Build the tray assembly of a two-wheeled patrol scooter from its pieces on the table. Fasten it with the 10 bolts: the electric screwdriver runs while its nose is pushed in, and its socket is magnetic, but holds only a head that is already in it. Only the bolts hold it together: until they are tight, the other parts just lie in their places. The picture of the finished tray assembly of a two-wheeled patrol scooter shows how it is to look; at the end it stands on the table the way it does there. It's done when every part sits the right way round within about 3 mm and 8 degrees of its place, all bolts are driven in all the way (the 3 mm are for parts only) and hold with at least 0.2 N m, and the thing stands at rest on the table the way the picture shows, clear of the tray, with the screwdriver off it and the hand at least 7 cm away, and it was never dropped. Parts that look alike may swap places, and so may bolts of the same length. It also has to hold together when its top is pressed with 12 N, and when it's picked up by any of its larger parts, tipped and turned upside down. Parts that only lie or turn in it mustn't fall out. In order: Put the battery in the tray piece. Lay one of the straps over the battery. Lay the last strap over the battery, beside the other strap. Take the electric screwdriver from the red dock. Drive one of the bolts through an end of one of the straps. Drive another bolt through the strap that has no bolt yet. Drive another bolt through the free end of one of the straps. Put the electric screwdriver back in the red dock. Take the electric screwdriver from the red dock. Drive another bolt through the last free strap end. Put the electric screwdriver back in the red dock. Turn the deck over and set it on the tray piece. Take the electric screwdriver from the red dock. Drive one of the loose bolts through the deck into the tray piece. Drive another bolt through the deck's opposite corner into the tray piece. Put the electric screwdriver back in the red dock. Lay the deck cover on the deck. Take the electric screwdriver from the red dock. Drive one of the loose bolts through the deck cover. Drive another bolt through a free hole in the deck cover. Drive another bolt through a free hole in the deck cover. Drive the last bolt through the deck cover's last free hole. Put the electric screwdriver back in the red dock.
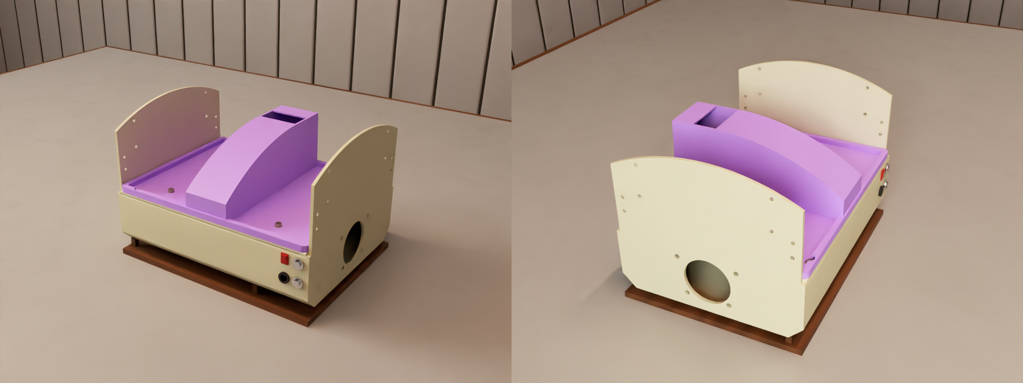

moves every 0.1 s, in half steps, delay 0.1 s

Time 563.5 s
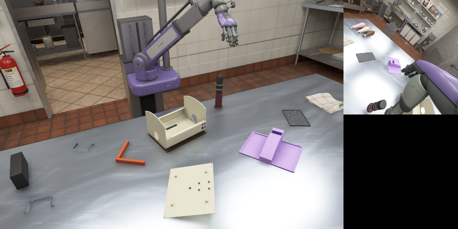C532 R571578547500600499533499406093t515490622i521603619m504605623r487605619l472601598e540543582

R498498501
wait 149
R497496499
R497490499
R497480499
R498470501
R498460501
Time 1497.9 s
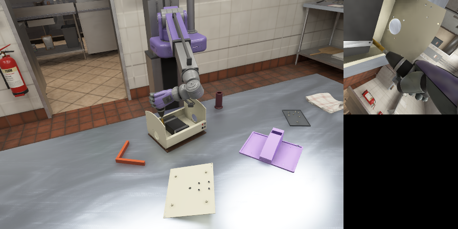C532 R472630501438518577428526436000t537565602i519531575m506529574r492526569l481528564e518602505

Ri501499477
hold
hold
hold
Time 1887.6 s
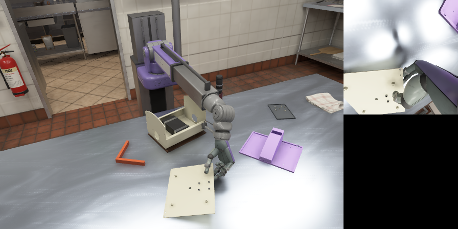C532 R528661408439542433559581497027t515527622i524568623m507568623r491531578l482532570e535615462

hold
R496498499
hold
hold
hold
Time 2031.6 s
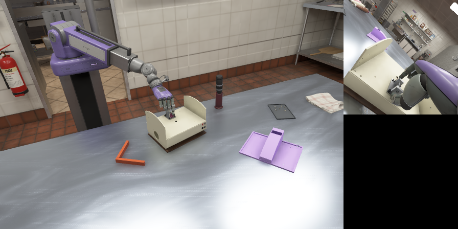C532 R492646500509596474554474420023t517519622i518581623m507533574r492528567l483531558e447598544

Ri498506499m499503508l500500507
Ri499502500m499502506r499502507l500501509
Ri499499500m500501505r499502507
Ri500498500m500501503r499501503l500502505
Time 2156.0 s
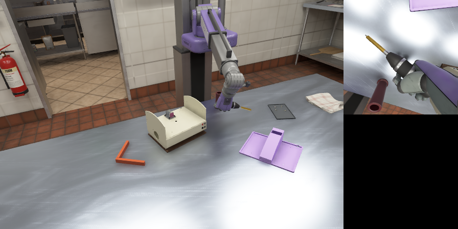C532 R561652522484542590494590457000t536565602i519531576m505529574r492526569l481529565e565600513

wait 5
Rm500500498
Rt498507496l504500498
Rl504501498
R492490496498498501500l504501498
R486480490496496501500
R474462479491492505500
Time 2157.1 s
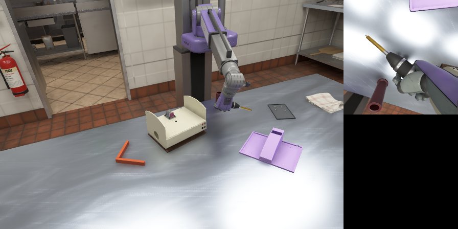C532 R560651522483542589493590457000t536565602i519531576m505529574r492526569l481529564e564598513

R464446468488490508500
R454432459487486513500
R450422453487484513500
R445420451486482513500
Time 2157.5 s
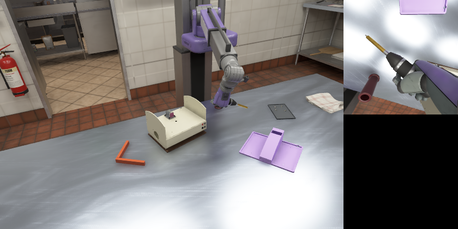C532 R552640514474546585491586450000t536565602i519531576m505529574r492526569l481529564e562586509

R443422452484482516500
R438426449482480517500
R435434446481478519500
R432438443481476519500
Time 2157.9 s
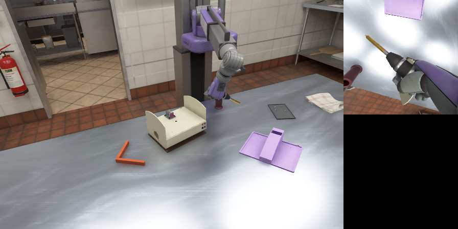C532 R540625504458551575489579440000t536565602i519531576m505529574r492526569l481529564e559574506

R431442441479476520500
R429442440479474520500
R429442442480474522500
R430442443478474522500
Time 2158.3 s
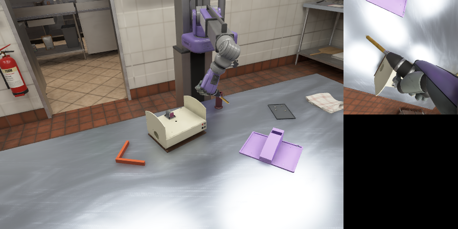C532 R527616493442553562489570430000t536565602i519531576m505529574r492526569l481529564e556567505

R432442443476474523500
R430448443476472523500
R428460442477470525500
R421476440473468526500
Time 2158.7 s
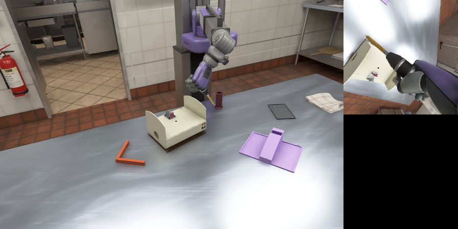C532 R511604479423549541493556418000t536565602i519531576m505529574r492526569l481529564e548561505

R418488439472466529500
R416500440472464529500l504502498
R414506440470464529500
R419514447472466529500
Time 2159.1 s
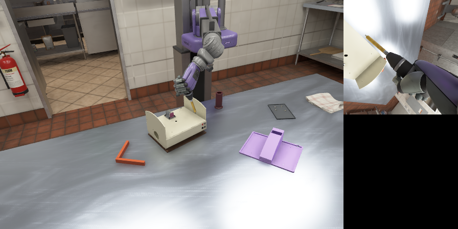C532 R493602465408537514502540408000t536565602i519531576m505529574r492526569l481529564e538569507

R428522455473468526500
R445532468479474520500
R464538481486480513500
R482536491492488507500r499502484
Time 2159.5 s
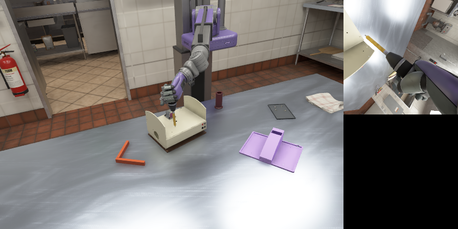C532 R480606456403522492514527405000t536565602i519531576m505529574r492526568l481529564e527583510

R493530498m501500498l504501498
R499516503
hold
hold
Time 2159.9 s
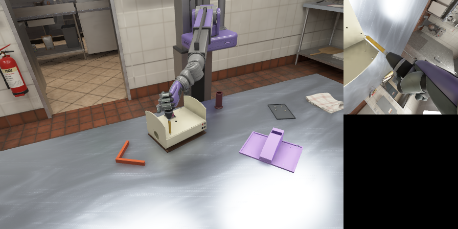C532 R478612455403519488517525405000t536565602i519531576m506529574r492526568l481529564e526588510

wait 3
Rm500500498
hold
Rm499500497
hold
hold
Rm500500498
hold
hold
Rt497508496
Rl504500498
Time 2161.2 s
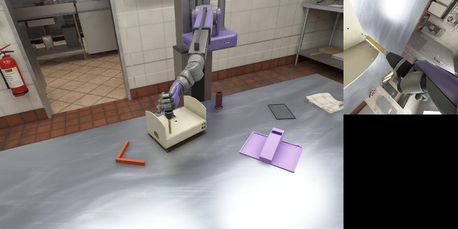C532 R478612455403519488517525405000t536565603i519531576m505529574r492526568l481528564e526588510

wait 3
Rl504501498
hold
hold
Rl504502498
Rm501500498
Rt498508494
hold
Rl504501499
hold
Rm500500498
hold
Rt498507496
hold
hold
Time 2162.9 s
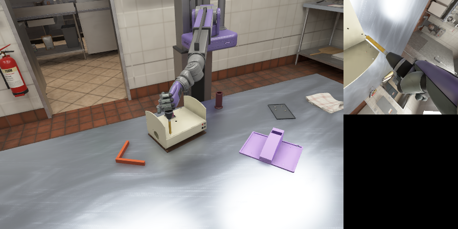C532 R478612455403519488517525405000t536566602i519531576m506529574r492526568l481529565e526588510

hold
Rm499500498
hold
hold
hold
Rl504501498
hold
Rt497507496m501500498
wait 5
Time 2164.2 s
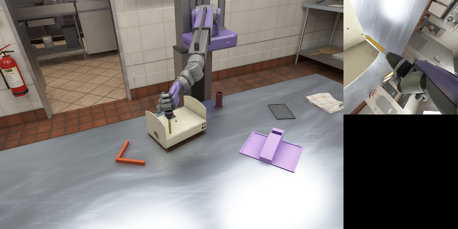C532 R478612455403519488517525405000t536565602i519531576m506529574r492526568l481529564e526588510

Rr499503485l504502498
hold
Rt498506496
hold
Rl504501498
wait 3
Rm499500499
hold
hold
Rm500500498
hold
hold
Rr500502484
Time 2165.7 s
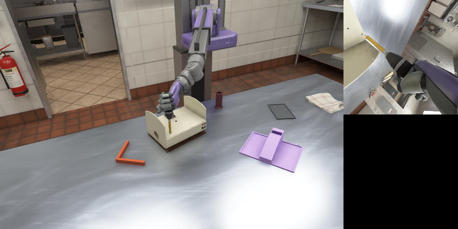C532 R478612455403519488517525405000t536565601i519531576m505529574r492526569l481529564e526588510

Rt498507496m501500498
hold
Rl504500498
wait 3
R499496503r499503484l504501498
R496496506
R496498506
R497502505l504502498
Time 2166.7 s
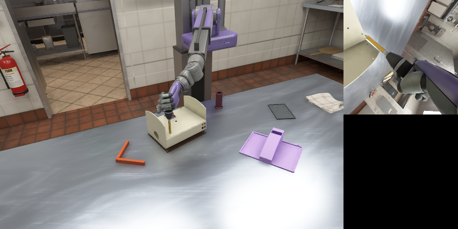C532 R478612455403519488517525405000t536565602i519531576m506529574r492526568l481528564e526588511

R499504503
R499504503m499499498
R499504503
R501504504
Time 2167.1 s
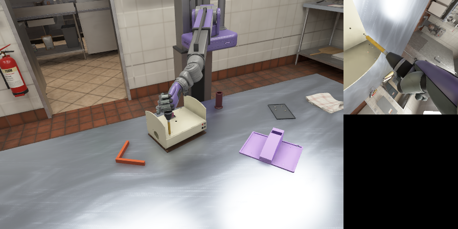C532 R477613455403519488517525405000t536565602i519531576m506529574r492526568l481529564e526589511

R501502504
R501502504
R501504502l504501499
Rm501500497
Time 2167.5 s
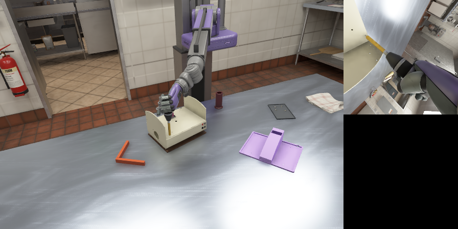C532 R477615455403519488517525405000t536565602i519531576m505528574r492526568l481529564e526590511

R501500502
hold
hold
hold
hold
Rm500501498
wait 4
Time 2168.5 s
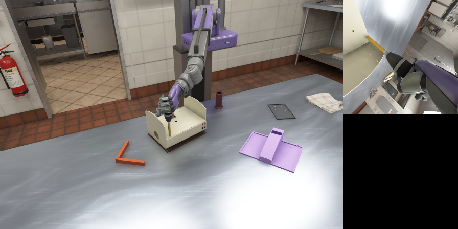C532 R478616455403519488517525405000t536565602i519531576m506529574r492526568l481529565e526591511

R501494502
Rm500500498l503501498
R503494503l504502498
R503496503
Rt497507496l504501498
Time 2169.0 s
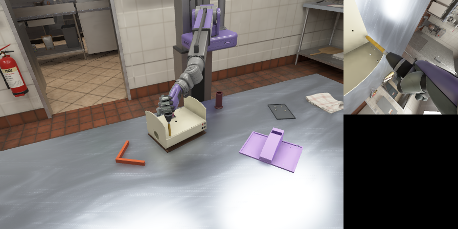C532 R478615455403519488517525405000t536565602i519531576m506529574r492526568l481529564e526590511

R501496502501500497500l504501498
hold
Rm500499498
hold
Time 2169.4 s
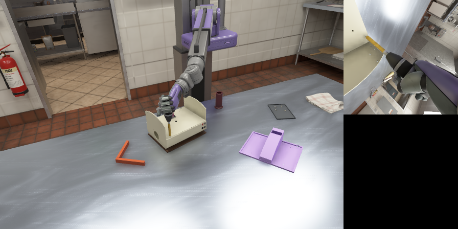C532 R478615455403520488517525405000t536565602i519531576m506529574r492526568l481529564e526590511

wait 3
R501498504t498507496
hold
R501500502
R501502502
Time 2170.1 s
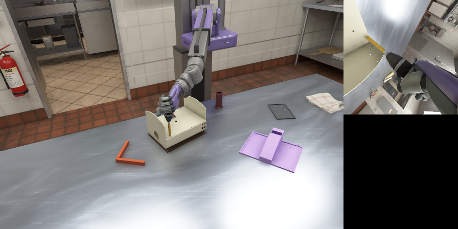C532 R478616455403519488517525405000t536565602i519531576m505529574r492526568l481529564e526591511

Rl504501499
R501500504m500500497
hold
hold
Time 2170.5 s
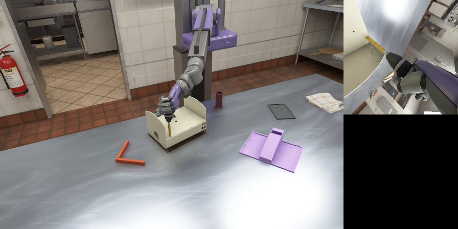C532 R478616455403520488517525405000t536565602i519531576m505529574r492526568l481529565e526591511

hold
hold
R503498501
hold
hold
Rm500501498
Ri501499476
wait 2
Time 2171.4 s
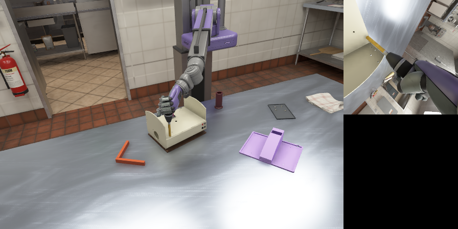C532 R478616455403520488517525405000t536565602i519531576m505529574r492526568l481529565e526591511

hold
R499500503
Rm500500498
R499502503l504501498
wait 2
R501502502
hold
Ri500499476
Rm501499498
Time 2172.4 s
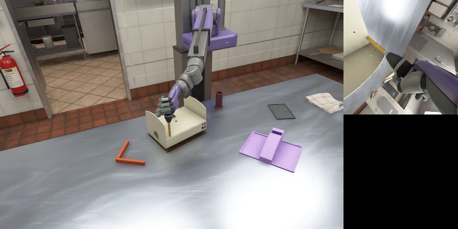C532 R477617455403520488517525405000t536565602i519531576m506529574r492526568l481529564e525591511

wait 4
Rm500500498
hold
R499502503
hold
hold
R501502502
hold
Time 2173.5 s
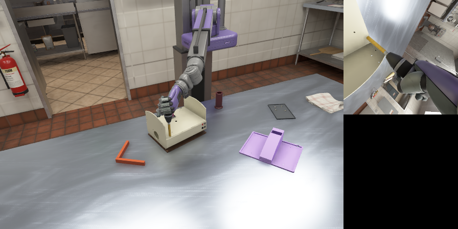C532 R477617455403521488517525405000t536565602i519531576m506529574r492526568l481529564e525591511

R501504502l504502499
hold
Ri501499476m499501498
hold
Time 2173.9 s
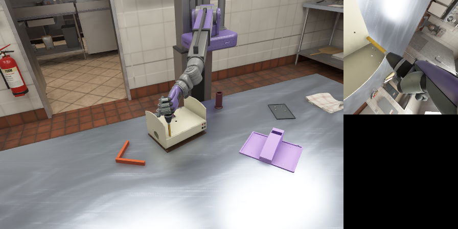C532 R477617455403521488517525405000t536565602i519531576m506529574r492526568l481529565e525592511

hold
hold
hold
R501504502m501500498
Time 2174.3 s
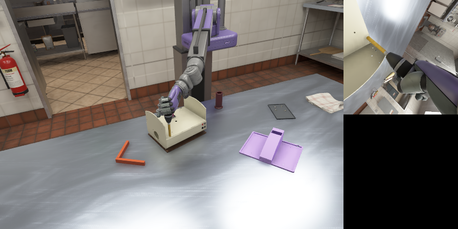C532 R477617455403521488517525405000t536565602i519531576m505529574r492526568l481529565e525592511

Rl504501499
hold
hold
hold
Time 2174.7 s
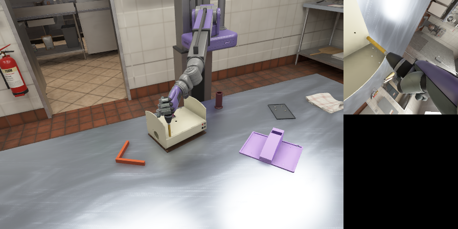C532 R477617455403521488517525405000t536565602i519531576m506529574r492526568l481529565e525592511

Rt498508495l504501498
hold
hold
Rm500499498
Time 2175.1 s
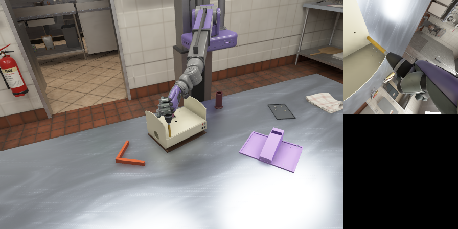C532 R477617455403521488517525405000t536565602i519531576m506529574r492526568l481529564e525592511

Ri500499476
hold
hold
hold
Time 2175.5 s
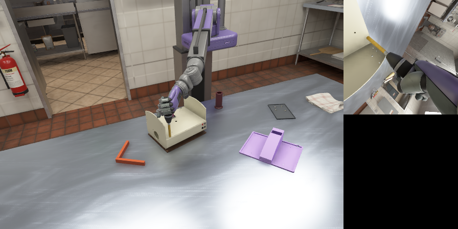C532 R477617455403521488517525405000t536565602i519531576m506529574r492526568l481529564e525592511

hold
R501502502
hold
hold
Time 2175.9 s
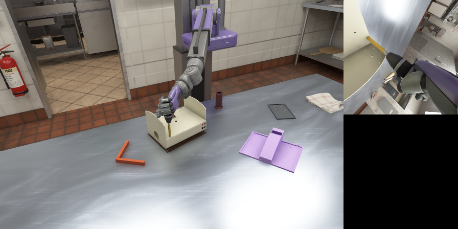C532 R477617455403521488517525405000t536565602i519531576m506529574r492526568l481529564e525592511

R501504502
Rm500500498
hold
hold
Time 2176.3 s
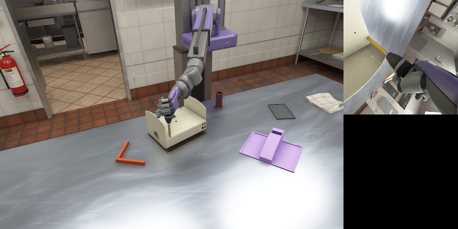C532 R477618455403521488517525405000t536565602i519531576m505529574r492526568l481529564e525592511

hold
hold
R501504502
Rm500501497
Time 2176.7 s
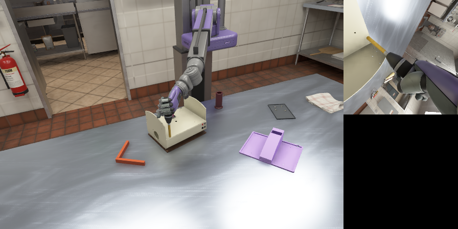C532 R477618455403521487518525405000t536565602i519531576m505529574r492526568l481529564e525592511

hold
hold
Ri501499476l504501499
hold
Rm500500498
R501504502
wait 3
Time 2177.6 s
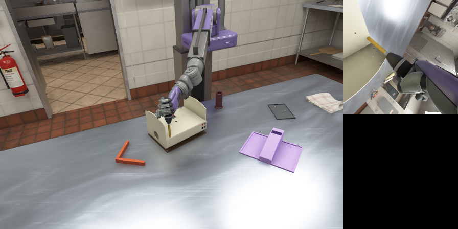C532 R477618455403521488517524405000t536565602i519531576m506529574r492526568l481529564e525592511

hold
hold
Rt497507496
Rm501499498
Rl504502498
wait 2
R500502500i500499476
R500498500
R501492502
R501486502m500500497
R501480502
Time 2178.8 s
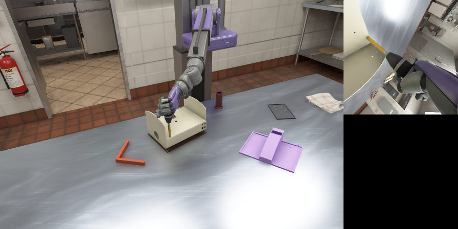C532 R477617455403521488517525405000t536565602i519531576m506529574r492526568l481529564e525592511

R501468502r499502484l504501499
R499464504
R499470504
R499480503m499500498
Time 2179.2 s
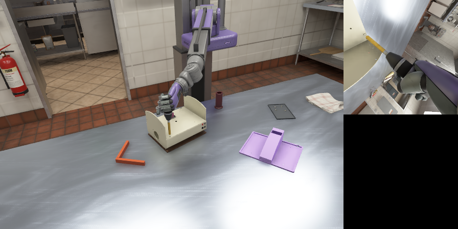C532 R477613455403520488517525405000t536565602i519531576m506529574r492526568l481529565e525588511

R501490502l504501498
hold
hold
hold
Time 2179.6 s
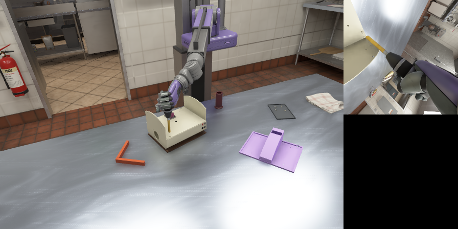C532 R477611455403520488517525405000t536566601i519531576m506529574r492526568l481529565e525586511

hold
Rt498507495m501500497
hold
hold
Ri501499476
hold
hold
hold
hold
hold
hold
hold
Rm500501498
hold
Rt498507496i500499476
hold
hold
hold
Rm499500497
hold
hold
hold
hold
Rm501499497
hold
hold
hold
hold
hold
Rm500500498
hold
hold
hold
hold
hold
Rt497507496
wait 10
Rt498507496
hold
hold
hold
hold
hold
Rm500501498r500503484
hold
hold
Rm500500497
hold
hold
hold
hold
Rr499502484
hold
hold
hold
hold
hold
Rm500499497
hold
hold
R499486504
R498474507499500496500
R493466517495506491500
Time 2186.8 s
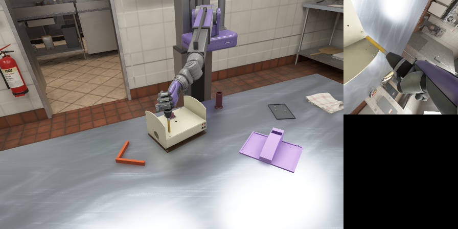C532 R477610455403520488517525405000t536565602i519531576m505529574r492526568l481529565e525585511

R489464531490512482500m500500498
R484472552484520472500
R481486570479526463500
R481500580474530456500
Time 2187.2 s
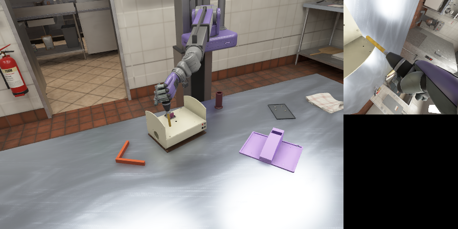C532 R475605463406533495511515402000t536565602i519531576m505529574r492526568l481529565e523577518

R484512584474534454500
R490520588475536451500
R499524589475536451500
R507528590477536451500
